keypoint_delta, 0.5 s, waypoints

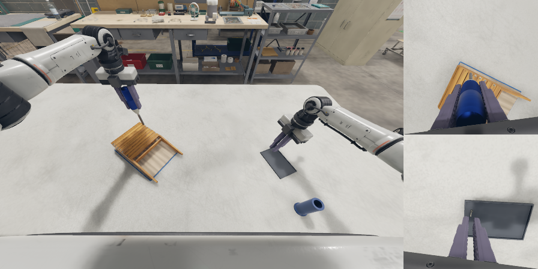R 356 562 356, -19 98 -5, 28 0 -96, 10. L -308 401 479, 0 100 1, 100 0 -1, 37. Base. Head 0 52. Camera 600, 0 79 62, 100 0 0

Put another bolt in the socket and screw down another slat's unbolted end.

R500500500 L499500501464500500537500499 B500500500 E500501
